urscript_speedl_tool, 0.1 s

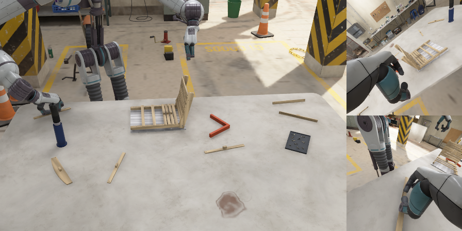R -630 950 1492, -8 97 23, 89 -3 46, 5, tips 24 39 133, 27 72 136, 9 56 79. L 85 731 1703, 0 100 0, 0 0 100, 15, tips 24 -33 133, 26 -82 135, 9 -55 93. Base. Camera 966, 0 54 84, 100 0 0

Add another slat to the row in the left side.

speedl(in_tool([-0.017, 0.043, -0.187, -0.07, -0.01, 0.45]), a=5) # right
rq_move(255) # right
set_thumb([0.000, 0.000, 0.000]) # right
set_index([-0.003, 0.012, 0.005]) # right
set_middle([0.000, 0.000, 0.000]) # right
speedl(in_tool([0.000, 0.000, 0.000, 0.00, 0.00, 0.00]), a=5) # left
rq_move(224) # left
set_thumb([0.000, 0.000, 0.000]) # left
set_index([0.000, 0.000, 0.000]) # left
set_middle([0.000, 0.000, 0.000]) # left
set_base([0.000, 0.000, 0.00])
